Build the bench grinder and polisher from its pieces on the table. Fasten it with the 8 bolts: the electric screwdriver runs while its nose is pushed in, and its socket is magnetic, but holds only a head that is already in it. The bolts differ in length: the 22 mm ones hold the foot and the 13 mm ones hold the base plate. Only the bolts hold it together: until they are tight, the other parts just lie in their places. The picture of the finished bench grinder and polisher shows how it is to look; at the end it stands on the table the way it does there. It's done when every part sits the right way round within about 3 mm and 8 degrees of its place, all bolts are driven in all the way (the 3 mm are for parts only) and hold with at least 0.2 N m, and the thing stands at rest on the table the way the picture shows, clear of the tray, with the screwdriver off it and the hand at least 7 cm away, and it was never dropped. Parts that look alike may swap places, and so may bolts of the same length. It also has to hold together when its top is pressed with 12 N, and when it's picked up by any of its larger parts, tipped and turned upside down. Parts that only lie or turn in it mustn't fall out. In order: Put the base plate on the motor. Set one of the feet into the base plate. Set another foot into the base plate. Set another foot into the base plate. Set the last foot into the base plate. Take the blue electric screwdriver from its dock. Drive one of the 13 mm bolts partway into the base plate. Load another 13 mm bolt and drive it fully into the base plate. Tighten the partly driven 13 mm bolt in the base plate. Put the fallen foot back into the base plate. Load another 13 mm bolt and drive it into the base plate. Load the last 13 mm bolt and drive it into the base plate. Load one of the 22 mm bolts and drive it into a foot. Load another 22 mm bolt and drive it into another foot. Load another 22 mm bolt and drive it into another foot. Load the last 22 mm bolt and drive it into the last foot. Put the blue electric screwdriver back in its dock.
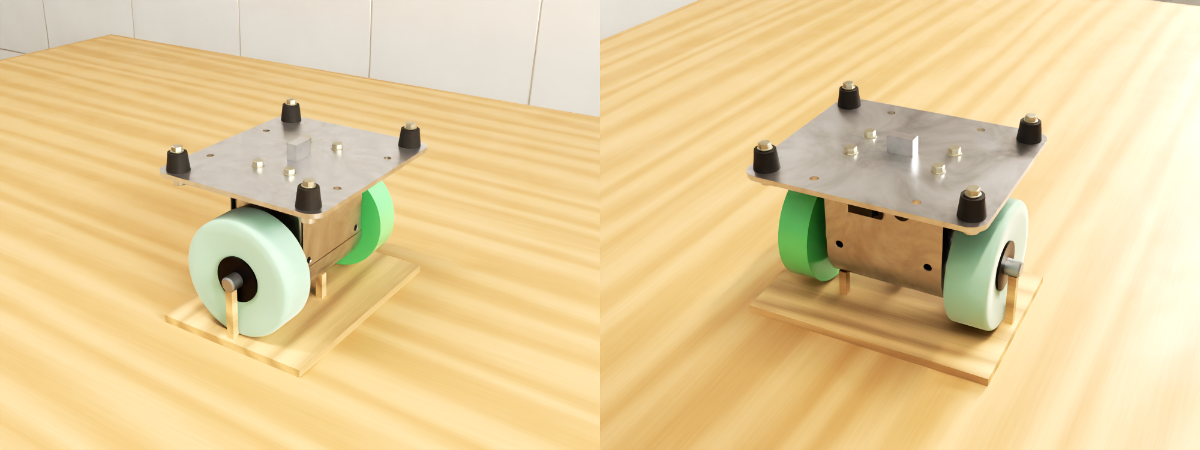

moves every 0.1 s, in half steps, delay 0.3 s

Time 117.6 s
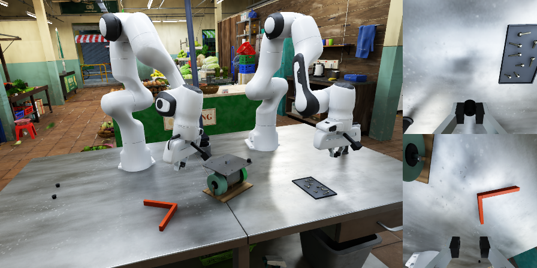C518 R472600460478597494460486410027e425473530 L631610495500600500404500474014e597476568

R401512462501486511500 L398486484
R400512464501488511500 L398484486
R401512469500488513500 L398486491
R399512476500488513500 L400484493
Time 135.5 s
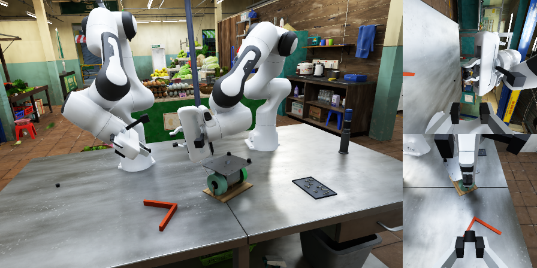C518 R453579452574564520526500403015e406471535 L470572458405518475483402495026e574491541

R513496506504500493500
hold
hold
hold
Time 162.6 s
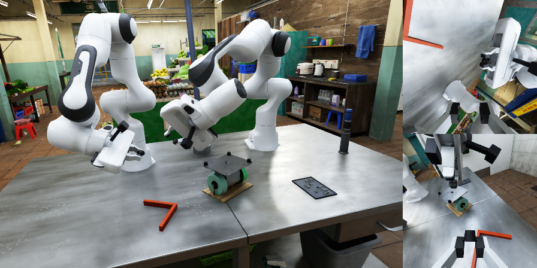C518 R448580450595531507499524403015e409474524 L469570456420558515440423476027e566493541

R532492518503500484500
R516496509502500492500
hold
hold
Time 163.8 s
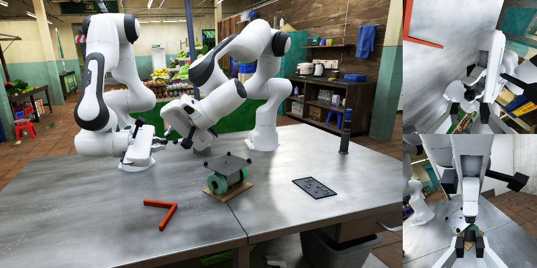C518 R465575457600506506505527404015e411474523 L469570456420558515440423476027e566493541

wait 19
L496502499
L492504500499500502500
L487508502
L486508504
L484508504500498500500
L487508502
L491508502
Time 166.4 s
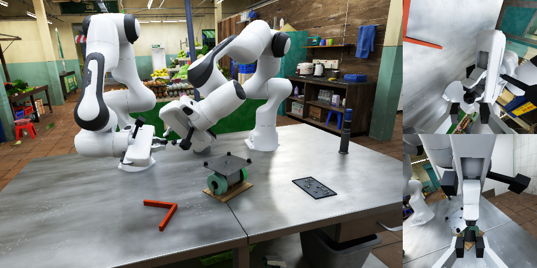C518 R465575457600506506505527404015e411474523 L468571456419557515441423476027e566494540

L496506501
hold
L498500501
L500500500500500500473
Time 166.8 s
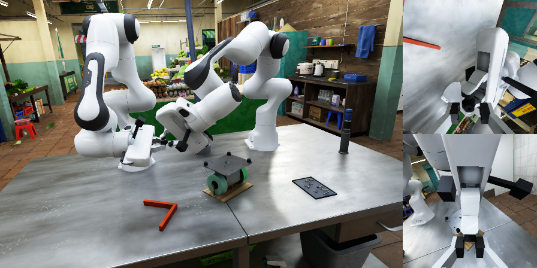C518 R465575457600506506505527404015e411474523 L465573456419557514441423475027e565495539

hold
hold
hold
hold
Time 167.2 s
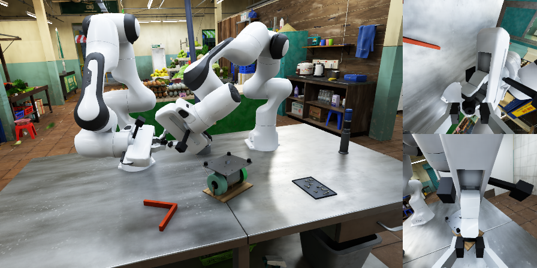C518 R465575457600506506505527404015e411474523 L465573457419557514441423475027e564495539

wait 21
R500500500500500500515
R500500500500500500512
hold
hold
R496500501 L502496499
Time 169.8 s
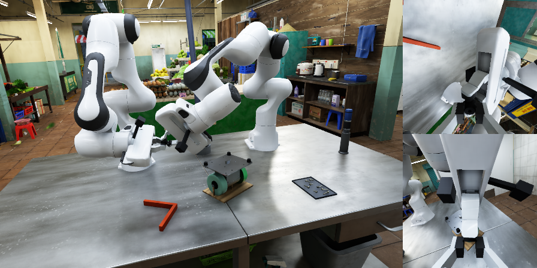C518 R465575457600506506505527404015e411474523 L465573457419557514441423475014e564495539

R489502501 L511492497
R477506501 L528492498500500494500
R462510501 L548500500498500485500
R445514502 L560510501497498474500
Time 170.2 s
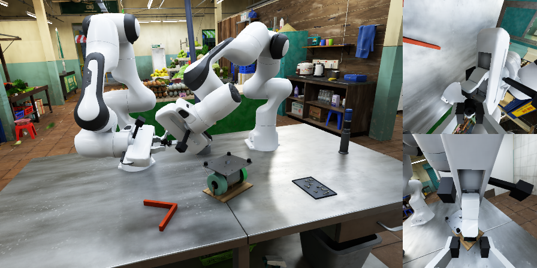C518 R465575457600506506505527404027e411474523 L465573456419557514441423475014e564495539

R432518503 L563522504498498466500
R430518502 L563530506497498462500
R439514503 L565532507495498461500
R454510501 L565532507495498461500
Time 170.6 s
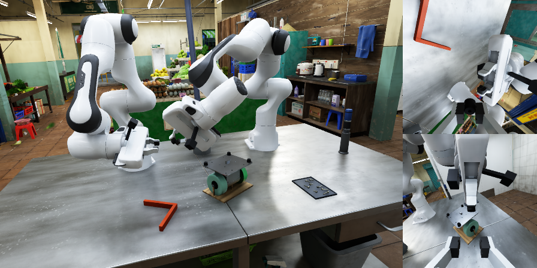C518 R457577457600506506504527404027e409475521 L474573456425565513434429476014e566491543

R471508500 L563534506495498461500
R485504500 L565534507493498460500
L564530509493496460500
L565530507495496461500
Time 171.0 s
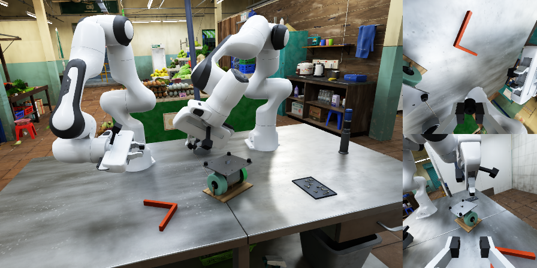C518 R444580458600506506504527404027e406476517 L488579458445583510418449476014e566487548

L563532504495496461500
R500500500 L565536505492498462500
L563542506492498462500
L551552505495498469500
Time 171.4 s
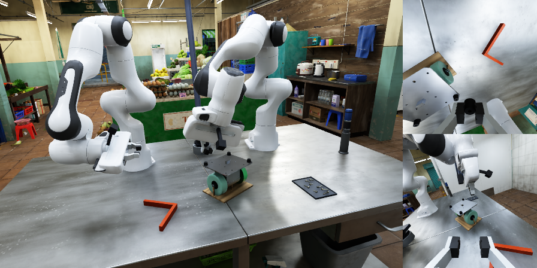C518 R442580458600506506504527404027e406477516 L502586459470595505407472475014e565485552

L532562505496498478500
L516558503
L506542502499500496500
L502522501
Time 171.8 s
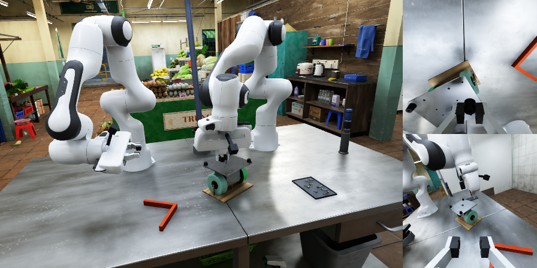C518 R442580458600506506505527404027e406477516 L515595460495600500404495474014e563485552

hold
L500502500
hold
hold
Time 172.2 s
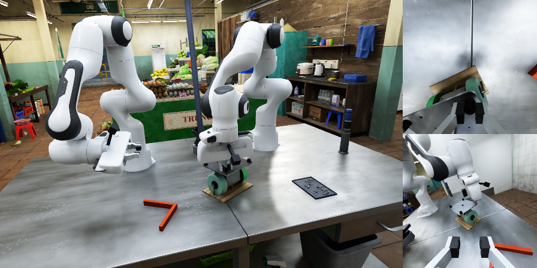C518 R442580458600506506505527404027e406477516 L517604460500600499404500474014e561488549

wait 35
L500504500
L498508499
hold
L500504500
hold
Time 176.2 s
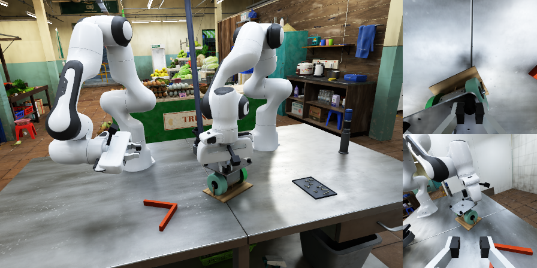C518 R442580458600506506505527404027e406477516 L517604460500600499404500474014e561488549

hold
hold
hold
hold
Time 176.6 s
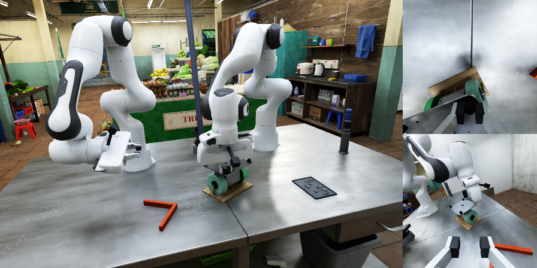C518 R442580458600506506505527404027e406477516 L517605460500600499404500474014e561489548

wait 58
L500502500500500500514
L500502500500500500513
hold
hold
L500498500
L500490500
L502478501
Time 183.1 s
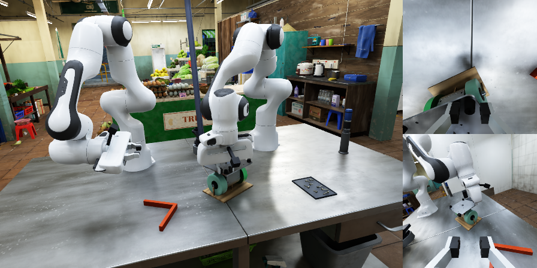C518 R442580458600506506505527404027e406477516 L517606460500600499404500474027e561489548

L507460504499502502500
L518446510501506504500
L545454524503516511500
L574474541505524518500
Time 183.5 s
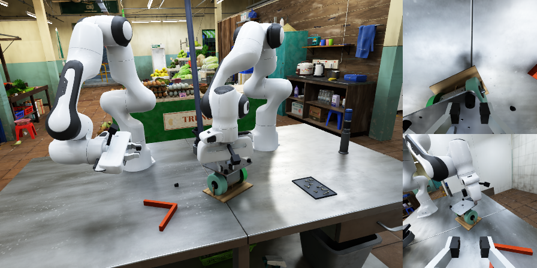C518 R442580458600506506505527404027e406477516 L517602460500600499403500474027e561488549

L590492548504528520500
L592498550502528521529
L595502551501528523500
L597500547501528523500
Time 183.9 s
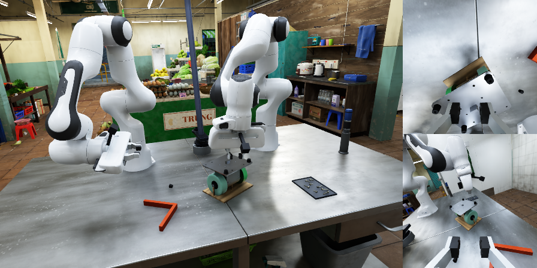C518 R442580458600506506505527404027e406477516 L528594466491600501401491487027e569481557

L596502543501530523500
L599502540500528523500
L600502536497528524500
L600500534497528524500
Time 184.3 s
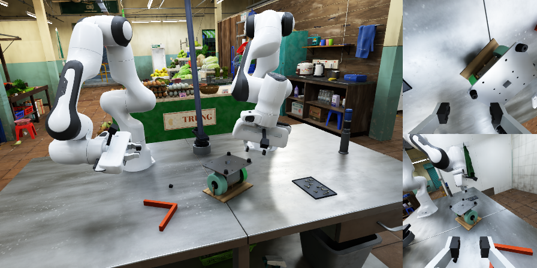C518 R442580458600506506505527404027e406477516 L548594477475597505404475509056e577475567

L601502532495526524500
L603502526495526524500
L603502524495526525500
L603500524493524525500
